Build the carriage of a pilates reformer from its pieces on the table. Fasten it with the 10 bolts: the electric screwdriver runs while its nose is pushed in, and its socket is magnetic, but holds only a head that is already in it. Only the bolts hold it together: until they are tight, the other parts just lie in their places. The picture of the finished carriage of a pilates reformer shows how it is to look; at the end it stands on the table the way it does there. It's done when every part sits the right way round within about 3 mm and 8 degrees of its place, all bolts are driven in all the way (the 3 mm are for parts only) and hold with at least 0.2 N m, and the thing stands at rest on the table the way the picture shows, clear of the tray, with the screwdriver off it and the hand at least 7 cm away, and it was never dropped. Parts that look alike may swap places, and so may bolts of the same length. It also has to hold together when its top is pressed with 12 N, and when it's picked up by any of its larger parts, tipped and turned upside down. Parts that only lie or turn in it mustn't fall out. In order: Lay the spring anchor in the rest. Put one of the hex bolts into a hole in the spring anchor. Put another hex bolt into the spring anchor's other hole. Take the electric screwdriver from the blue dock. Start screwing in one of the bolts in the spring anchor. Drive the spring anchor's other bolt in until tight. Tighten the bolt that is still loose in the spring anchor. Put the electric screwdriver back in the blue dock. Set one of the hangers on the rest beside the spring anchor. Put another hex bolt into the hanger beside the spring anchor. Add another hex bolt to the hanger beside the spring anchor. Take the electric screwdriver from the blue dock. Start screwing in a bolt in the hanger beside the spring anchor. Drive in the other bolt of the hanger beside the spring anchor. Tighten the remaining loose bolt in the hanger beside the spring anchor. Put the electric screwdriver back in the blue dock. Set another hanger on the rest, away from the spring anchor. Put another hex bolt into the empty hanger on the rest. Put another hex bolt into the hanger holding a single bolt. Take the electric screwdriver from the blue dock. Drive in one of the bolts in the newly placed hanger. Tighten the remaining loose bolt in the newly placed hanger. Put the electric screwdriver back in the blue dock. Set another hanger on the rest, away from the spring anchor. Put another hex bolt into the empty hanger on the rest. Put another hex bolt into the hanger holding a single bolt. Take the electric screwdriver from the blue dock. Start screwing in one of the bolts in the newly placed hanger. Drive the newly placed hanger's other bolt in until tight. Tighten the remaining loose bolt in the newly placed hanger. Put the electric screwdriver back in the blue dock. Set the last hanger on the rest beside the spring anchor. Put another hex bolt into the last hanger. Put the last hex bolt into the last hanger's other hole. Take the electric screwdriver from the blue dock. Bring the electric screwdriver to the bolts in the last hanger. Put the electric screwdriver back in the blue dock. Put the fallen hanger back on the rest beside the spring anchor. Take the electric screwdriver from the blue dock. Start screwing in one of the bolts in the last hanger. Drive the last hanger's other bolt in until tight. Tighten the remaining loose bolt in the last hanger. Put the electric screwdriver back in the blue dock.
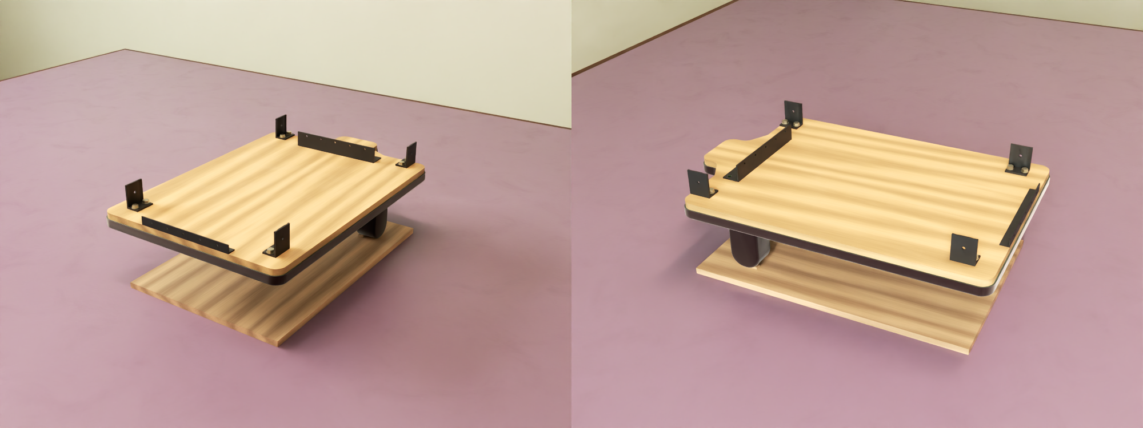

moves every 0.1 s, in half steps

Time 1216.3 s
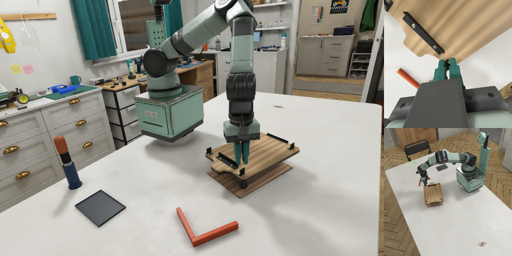C525 R528602404501600499600499505011e535492468

hold
hold
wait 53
R484496502500494500500
R459490506500484500540
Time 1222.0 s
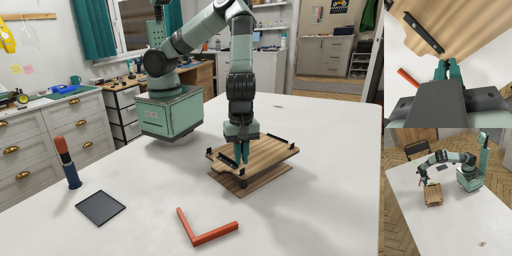C525 R527601404501600499600499507011e533490467

R433486510500474500540
R414482512500466500540
R406480515500462500540
R406478515500462500539
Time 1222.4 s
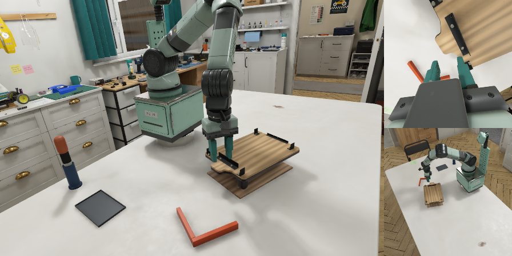C525 R511598407501600499596499529045e524482464

R404478515500460500500
R402478515500460500500
R402480515502462502500
R404478515502462502500
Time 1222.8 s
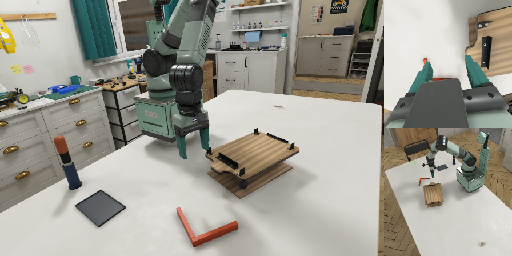C525 R491593410502600499584499555070e510472460

R406480513500462502500
R404480513500462500500
R404480515500460500500
R406478515500460500500
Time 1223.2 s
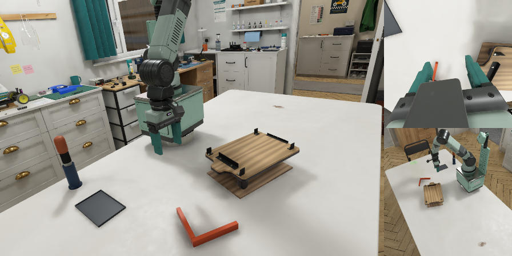C525 R471589414502600500565499576070e496466457

R408478515500462502500
R404478515500462502500
R402478515500462502500
R404478513502462500500
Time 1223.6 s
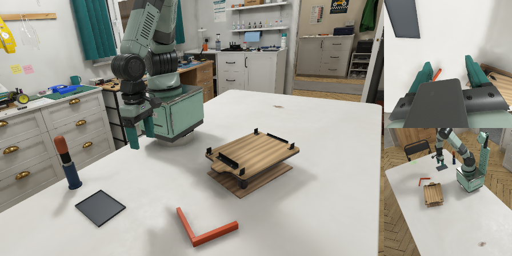C525 R453585417501600499544500590070e481461457

R406480515502462500500
R404482515500462502500
R404482517500460502500
R404480517500460500500
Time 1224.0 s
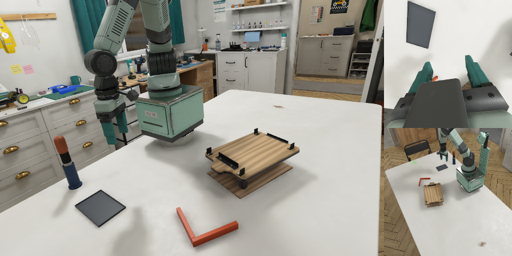C525 R431580421501600500514500599070e469459457

R400480517500462500500
R402480515500462500500
R404482513500462502500
R404484515500462502500
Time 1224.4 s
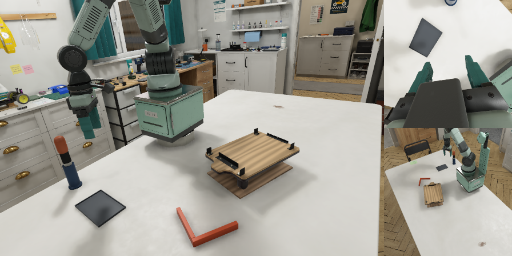C525 R410576424501600500486500599070e456459458

R404484515500462500500
R406486513500462500500
R408486513500462502500
R419488510500466500500
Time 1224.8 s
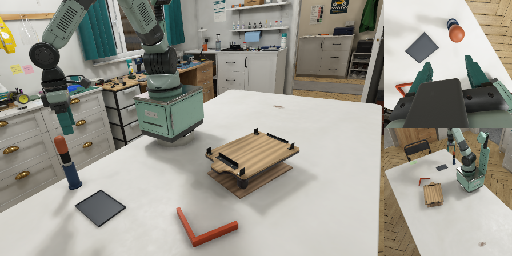C525 R390573428500600500459500591070e444461458

R435492508500474500500
R453498506500482500500
R471502505500488502500
hold
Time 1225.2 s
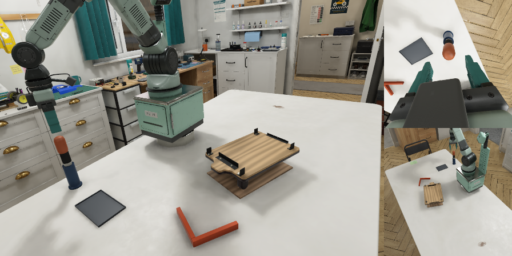C525 R380572429500600500446500584070e437463458

hold
hold
hold
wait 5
R500508500500500500488
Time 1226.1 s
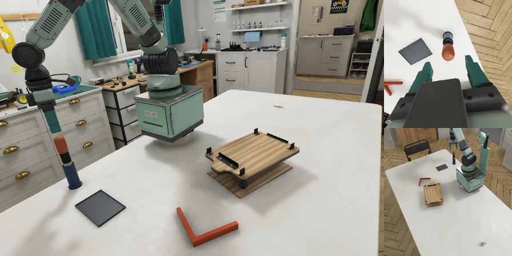C525 R380572429500600500446500584070e437463458

R500536500
R500562500
R500572502
R500568500
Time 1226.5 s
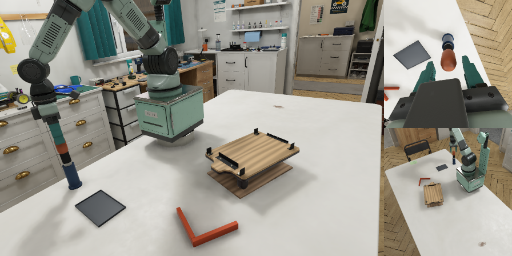C525 R380585429500600500445500584058e433468453

R498558500
R500548500
R500534502
R500522500
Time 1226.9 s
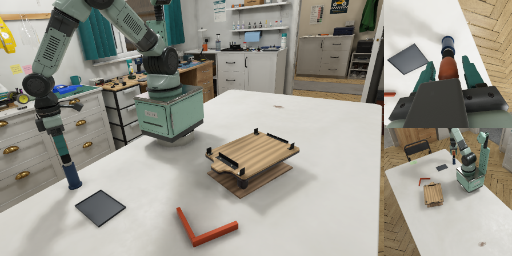C525 R379594429500600500446500584058e429473450

R500514500
R500508500500500500460
R500504500500500500460
R500500500500500500460
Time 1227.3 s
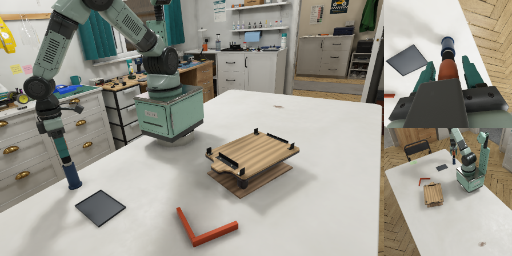C525 R379595429500600500446500584058e428474449

hold
R500500500500500500460
R500500500500500500490
R500500500500500500490
R502500500500500500490
hold
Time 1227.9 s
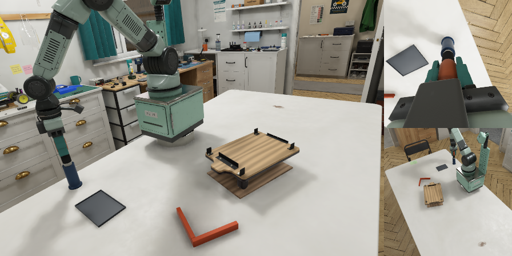C525 R379595429500600500446500584034e428474449

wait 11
R500500500
hold
hold
hold
hold
R500496500
R500486500
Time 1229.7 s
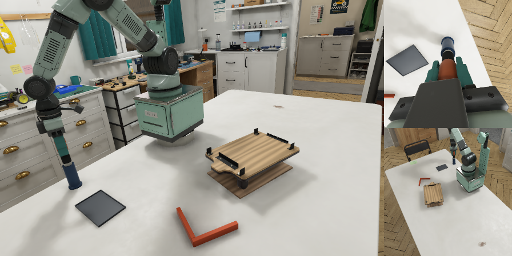C525 R379595429500600500446500584034e428474449

R500466500
R500442500
R500424500
R500414500
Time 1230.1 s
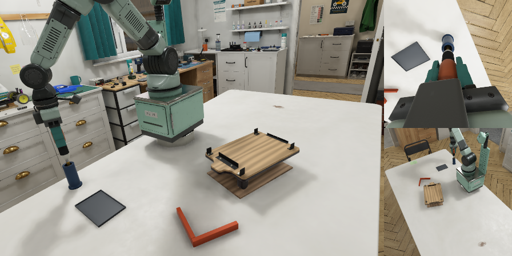C525 R380585430500600500446500584034e433468453

R500414500
R500418500
R515438495
R541462490
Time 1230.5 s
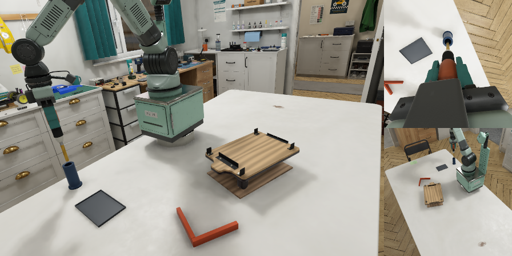C525 R381568429500600500446500584034e439461459

R570484485
R590492483
R602492480
R611492476
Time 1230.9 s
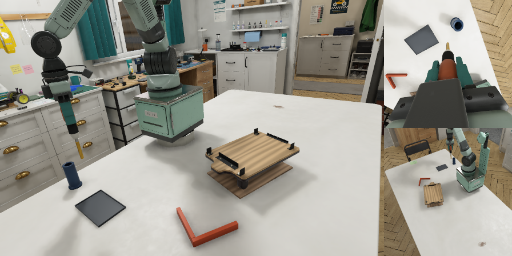C525 R396566426500600500446500584034e450456463

R609494478
R608494482
R606496482
R604498482
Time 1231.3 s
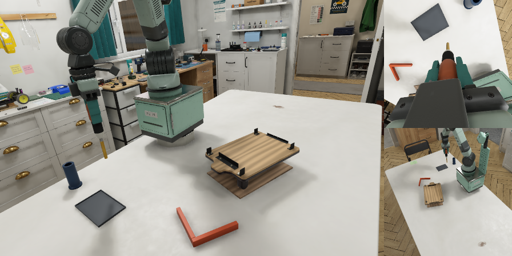C525 R421565421500600500446500584034e460453468

R606500480
R606500480
R606500480
R610500480
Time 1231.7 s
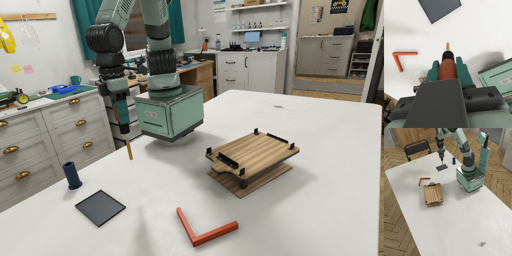C525 R443565416500600500446500584034e469451471

R608500482
R604500482
R604500482
R606500482
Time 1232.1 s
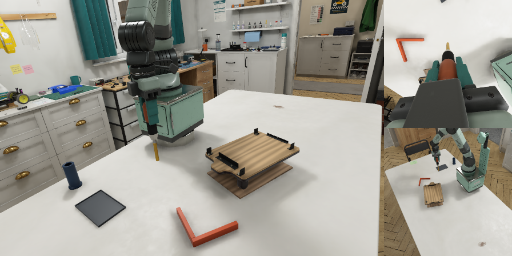C525 R466566412500600500446500584034e477452471

R606500482
R606500480
R605500478
R605500476
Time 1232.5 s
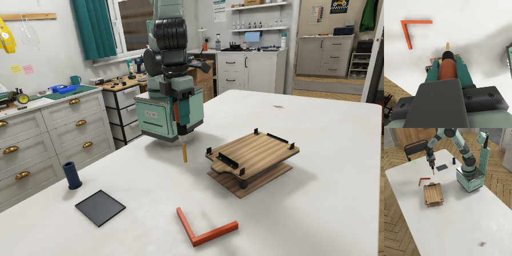C525 R488566408500600500446500584034e486455470

R605504478
R606506480
R604510482
R594512483
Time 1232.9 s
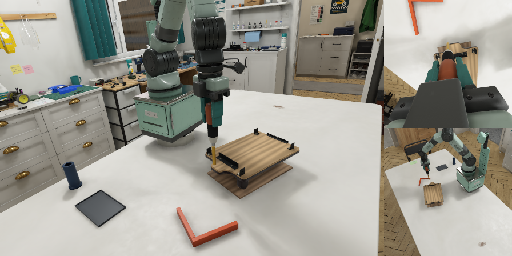C525 R510568403500600500446500584034e497460467

R578516485
R553516489
R531512495
hold
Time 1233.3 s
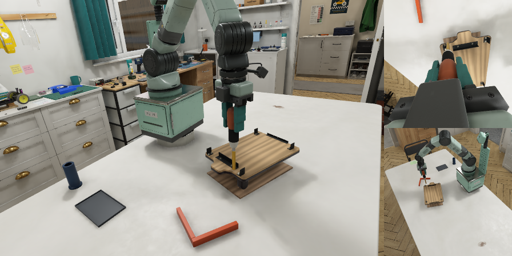C525 R522571400500600500446500584034e504465464

hold
hold
hold
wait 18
R504500502
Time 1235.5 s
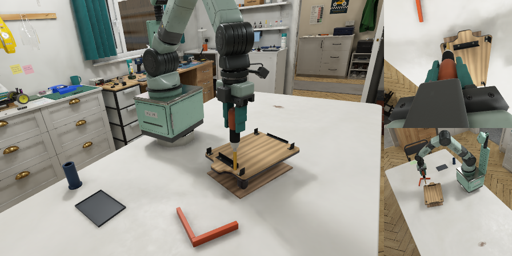C525 R523571400500600500446500584034e504465464

R511504511
R513510515
R511514511
R506514505
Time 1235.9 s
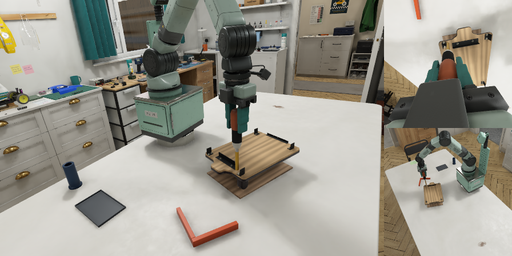C525 R524573403500600500446500584034e505466465

R502510502
R500506500
R500506500
R500504500
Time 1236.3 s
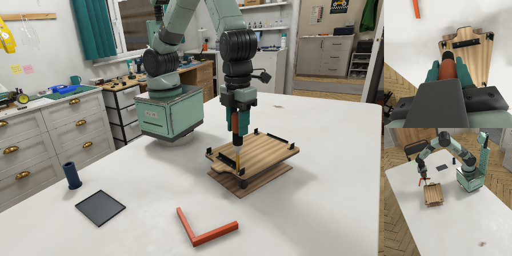C525 R525575403500600500446500584034e506466464

hold
hold
hold
hold
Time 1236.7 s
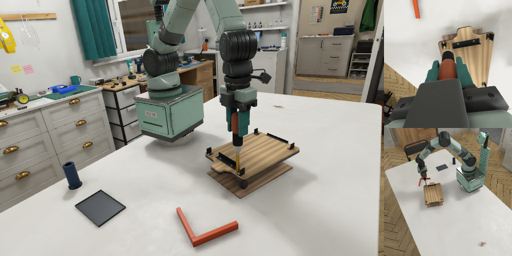C525 R525575403500600500446500584034e506466464

hold
hold
hold
hold
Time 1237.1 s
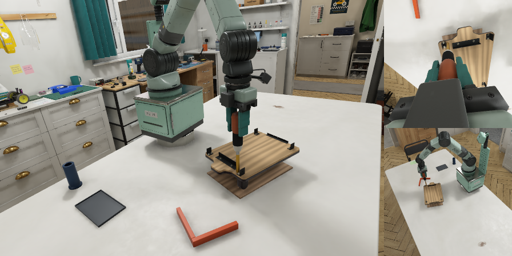C525 R525575403500600500446500584034e506466464

hold
R498498500
hold
hold
